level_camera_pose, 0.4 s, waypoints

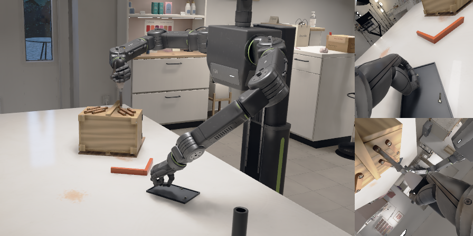R -233 330 1786, -40 20 -89, 91 17 -38, 0, tips 13 39 102, 16 47 104, 5 28 97, -11 39 103, -24 40 91. L -25 608 1390, 5 97 22, 98 0 -22, 0, tips 15 -34 90, 16 -45 91, 5 -38 53, -8 -36 47, -18 -35 42. Base. Camera 622, 1 26 97, 100 -4 0
R442583696460520411591517462000t500500500i500500500m500500500r500500500l500500500 L494652598505597522598500478000t500500500i500500500m500500500r500500500l500500500 B500500500

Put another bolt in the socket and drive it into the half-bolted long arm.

R442582696460521411591517463000t498511496i500491497m500499499l501498500 L494652598498597522600500509000t501496498i501505496r500501501l500501500
